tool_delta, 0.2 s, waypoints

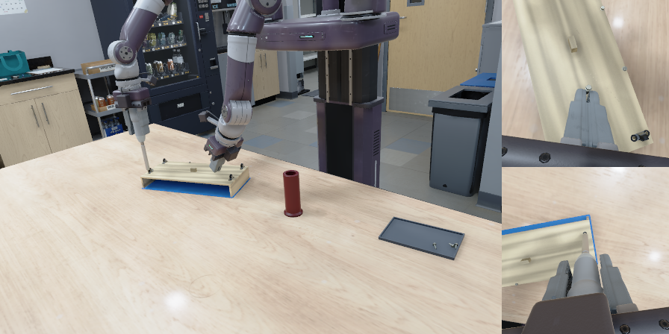R -367 303 1087, 0 100 -1, -93 0 37, 35. L -146 417 1026, -39 81 43, 74 0 67, 2. Base. Camera 487, -4 39 92, 99 10 0

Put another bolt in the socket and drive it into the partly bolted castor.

R500500502500500500465 L500500500500500500503 B500500500
